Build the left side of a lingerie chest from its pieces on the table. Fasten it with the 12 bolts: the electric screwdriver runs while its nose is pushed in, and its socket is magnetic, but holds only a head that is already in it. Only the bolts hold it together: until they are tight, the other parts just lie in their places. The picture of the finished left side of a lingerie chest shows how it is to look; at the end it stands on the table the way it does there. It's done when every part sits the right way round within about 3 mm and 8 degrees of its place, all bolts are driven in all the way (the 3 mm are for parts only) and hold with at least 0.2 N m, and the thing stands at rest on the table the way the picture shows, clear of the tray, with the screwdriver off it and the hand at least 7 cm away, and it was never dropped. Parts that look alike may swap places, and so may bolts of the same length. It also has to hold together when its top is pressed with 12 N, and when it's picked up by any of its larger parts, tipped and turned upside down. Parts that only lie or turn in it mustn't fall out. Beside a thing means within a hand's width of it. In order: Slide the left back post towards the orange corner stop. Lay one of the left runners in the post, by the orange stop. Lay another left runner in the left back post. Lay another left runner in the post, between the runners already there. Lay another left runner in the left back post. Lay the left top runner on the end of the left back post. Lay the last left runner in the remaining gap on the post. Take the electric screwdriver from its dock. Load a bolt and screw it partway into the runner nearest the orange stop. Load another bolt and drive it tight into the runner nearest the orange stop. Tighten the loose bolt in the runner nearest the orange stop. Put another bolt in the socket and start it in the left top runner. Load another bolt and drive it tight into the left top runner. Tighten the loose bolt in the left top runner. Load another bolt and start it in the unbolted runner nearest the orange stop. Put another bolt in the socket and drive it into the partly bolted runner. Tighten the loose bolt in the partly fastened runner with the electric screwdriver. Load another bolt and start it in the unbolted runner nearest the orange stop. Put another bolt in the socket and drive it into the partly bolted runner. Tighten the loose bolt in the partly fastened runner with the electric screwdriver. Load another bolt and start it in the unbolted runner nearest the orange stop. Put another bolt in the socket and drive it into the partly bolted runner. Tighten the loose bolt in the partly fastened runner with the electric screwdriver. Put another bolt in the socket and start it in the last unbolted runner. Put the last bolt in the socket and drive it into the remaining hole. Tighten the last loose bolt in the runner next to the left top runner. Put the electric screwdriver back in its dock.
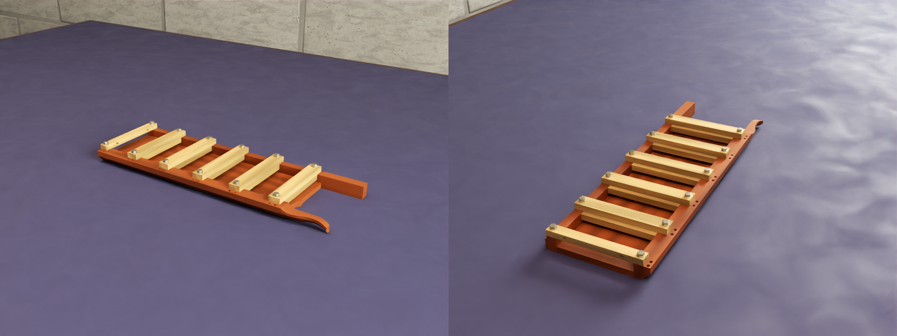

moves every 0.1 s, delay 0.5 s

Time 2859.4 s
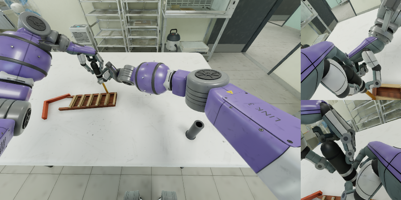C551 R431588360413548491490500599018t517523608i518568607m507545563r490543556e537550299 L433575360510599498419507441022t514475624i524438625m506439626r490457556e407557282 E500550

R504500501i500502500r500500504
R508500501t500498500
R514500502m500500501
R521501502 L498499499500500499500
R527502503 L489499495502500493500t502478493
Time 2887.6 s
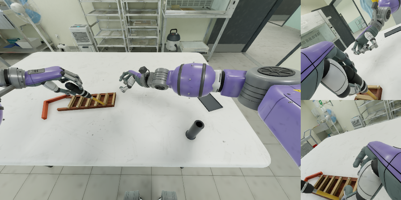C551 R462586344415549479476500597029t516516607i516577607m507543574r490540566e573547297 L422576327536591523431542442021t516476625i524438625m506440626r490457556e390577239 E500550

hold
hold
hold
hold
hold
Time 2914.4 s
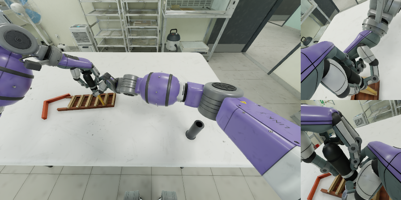C551 R432587337415548480477500597014t517526607i518566608m507545563r490543556e550559297 L434577337499600501424500435022t515475624i524438626m507438626r489456555e392564263 E500550

hold
Rt500511495i502488494
Rt500501500i500499500
Rt500499500i500501500
Rt500498500i500502500
Rt499497500i500502500
Rt499497500i500503500 Lt502477494
Rt498493501i499507500m500499504r500499503 Lm499513494
Rt499496499m500500506r500499505
Rm500500506r500499505
Ri499501499m500500506r500499505
R501500500t500498500i499503500m500499505r500499505
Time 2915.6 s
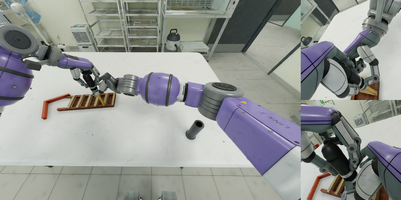C551 R432587337415548480477501597018t517523608i518568608m507545563r490543556e550559297 L434577337499600501424499435022t514476625i524438626m507438626r489456555e392564263 E500550

R505500501t500498500i499503500m500499504r500499504
R511500502r500499503 Lt503477494
R517499504
R522499506m500500501 L495500500500500496500
R527499507 L483501500500500489500t503477493
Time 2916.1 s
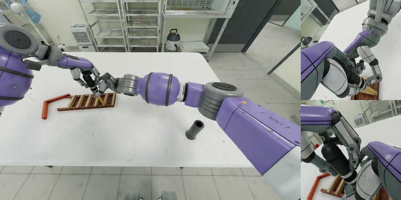C551 R432587337415548480477501597026t516519607i517574608m507544571r490542562e550559297 L434577337499600501424499435022t515476625i524438626m507438625r489456555e392564263 E500550

R529500507500500499500t501506500i501495500e525486501 L473502500501500482500
R528500506500500498500t501512500i501489500 L469505499501500480500
R533499507500501495500t501512500i501488500 L467507499501501480500
R541498505501502491500i501489500 L469509499501501480500
R547495503501502488500i501495500 L477508499501500484500t501477493
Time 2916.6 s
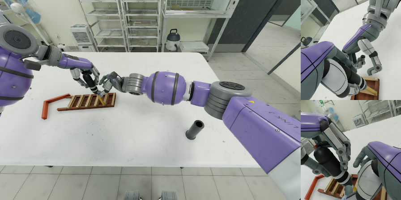C551 R440587339415548480477500597029t516517607i516577608m507543574r490540566e558557297 L433577337503600501424502435022t515476625i524438626m507438625r489456555e391564260 E500550

R552494501501501487500t501502500i501497500e536463495 L488503499500500491500
R554493500501501488500t500498499i500498499 L497497499
R556493500501500488500t500502497i501491496m500500498r500500498e535460488 L501494500
R555493499501499488500t501511494i503485492m500500497r500500497 L501492500
R553493498502498489500t502516492i503484491m500500497 L501491500
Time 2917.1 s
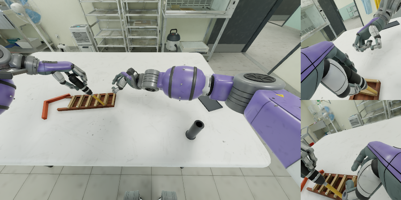C551 R459586342419556482480501598010t517529607i518564608m507543574r490540566e573548297 L419579336537593503429530436022t516476625i524438626m507439625r489456555e390568254 E500550

R552495495501497490500t500498502i498507503m500500502r500500502e528467481 L501486499500500501500
R552494494501496490500t499495504i497512506 L504477498501502501500
R553492494502496490500 L511470496501504502500
R554494493502496490500t500498502 L525468493501506504500
R553496493501495491500 L538471489501508505500
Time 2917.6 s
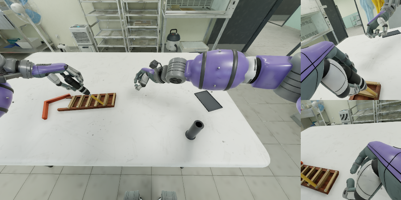C551 R484584342431570485481503598002t517532604i520555604m507543573r490541564e587533292 L418579336541591503431533436022t515476625i524438626m507439625r489456555e390568254 E500550

R553497493501495491500 L546477486501509505500i499510497
R552496492502494491500e524500470 L549481485501508504500
R554495491502494491500 L551483485501508504500
R552496491502493492500 L550485485501507504500m499514493
R553497491503493492500 L552485483501507504500
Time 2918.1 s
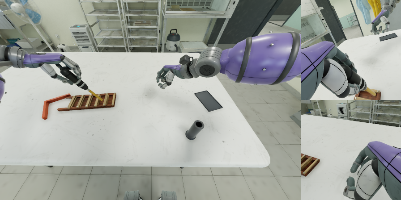C551 R515581339446583484476503597005t517533606i518562608m507543574r490541566e606521277 L425566334537593501425531441022t515476625i524438626m507439625r489456555e390564258 E500550

R553497491503493492500 L553485482501507503500
R553496490503493492500 L552485483501507503500
R551497490503492493500 L550486485501507503500
R552497490503492493500 L550487486501507503500
R553497489503491493500 L552488486501507503500t503477493
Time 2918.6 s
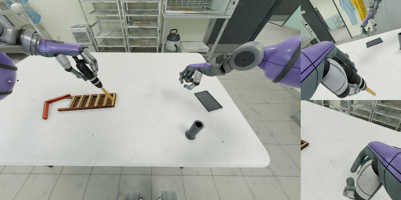C551 R542580335460590482467504594005t518532607i518562608m507543575r490541566e617524261 L450557326529596498415525453022t515476625i525438626m507439625r489456555e394563266 E500550

R552496489504491493500 L552489486501506504500
R553497489504491494500 L553490485501506504500
R552498488504491494500 L554490483502507503500
R549498487504491494500 L552491483502507503500
R550497487505491494500 L552492484501507503500
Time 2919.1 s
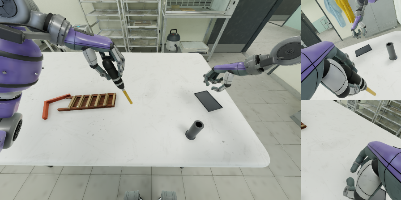C551 R567579330473595484456503590005t518532607i518562608m507543575r490541566e623527249 L474551319523597497409520463022t515476625i525438626m507439625r489456555e403561277 E500550

R552496488505491494500 L552494485501506504500
R553497490505492495500 L550497485501506504500
R553497490504492495500 L551497483501507504500e540482515
R551497490504492495500 L552496482501508503500e539475513
R546496491504492496500 L553496483502508504500
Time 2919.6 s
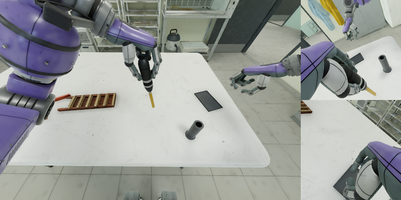C551 R597577324487598488442502581005t518532607i518562608m507543575r490541566e626530237 L503546310514599497404513476022t516476625i525438626m507439625r489456555e425553294 E500550

R541496492504493496500 L552501486502508504500
R533497494503495497500 L546507489501508504500
R525499495502496497500e499495506 L537512490501508504500e530488500
R516499497 L526515492502507503500t502477494e514485500
R508499499501499499500 L513517496e499488501
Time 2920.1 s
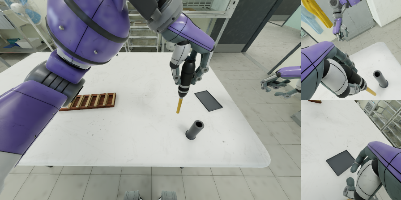C551 R624575318496600496431501572005t518532607i518562608m507543575r490541566e626530235 L530544302506600497401506488022t516476624i525438626m507439625r489456555e448542301 E500550

L502514498500502500500e493495501
L498507500
hold
hold
hold
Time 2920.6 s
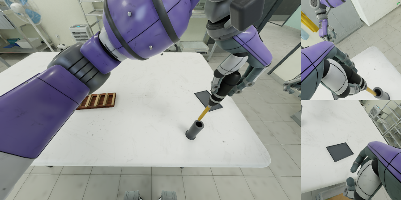C551 R638574316500600500425500567005t518532607i518562608m507543575r490541566e626529238 L549549296498600500400498502022t516476625i525438626m507439625r489456555e460536302 E500550

hold
L500500500
hold
hold
L500499500
